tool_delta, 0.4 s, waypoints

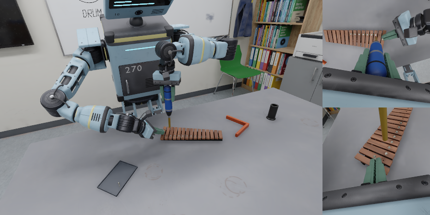R -34 534 700, 73 56 39, 48 0 -88, 2. L 8 340 689, 0 100 0, -96 0 28, 34. Base. Camera 585, -3 49 87, 100 7 0

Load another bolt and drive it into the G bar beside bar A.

R503512454500537501498 L521525467500500500486 B500500500
